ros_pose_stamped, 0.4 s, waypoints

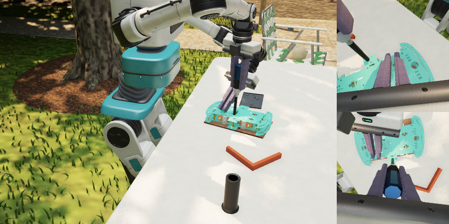R 392 -76 191, 0 1 -100, 84 -55 0, 28. L 343 -37 72, -39 -59 -71, -84 54 0, 9. Base. Camera 451 -1186 658, -25 85 -47, 96 27 -1
right_pose: {position: {x: 0.3916, y: -0.0757, z: 0.1913}, orientation: {x: -0.879, y: -0.476, z: -0.005, w: 0.005}}
right_gripper: {position: 0.0277}
left_pose: {position: {x: 0.3427, y: -0.0370, z: 0.0718}, orientation: {x: 0.442, y: -0.811, z: 0.181, w: 0.337}}
left_gripper: {position: 0.0091}
base: {forward: 0.0000, left: 0.0000, turn_left: 0.000}

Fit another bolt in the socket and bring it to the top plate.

right_pose: {position: {x: 0.3917, y: -0.0756, z: 0.1877}, orientation: {x: -0.879, y: -0.476, z: -0.005, w: 0.005}}
right_gripper: {position: 0.0178}
left_pose: {position: {x: 0.3425, y: -0.0369, z: 0.0721}, orientation: {x: 0.442, y: -0.811, z: 0.181, w: 0.337}}
left_gripper: {position: 0.0095}
base: {forward: 0.0000, left: -0.0001, turn_left: 0.000}
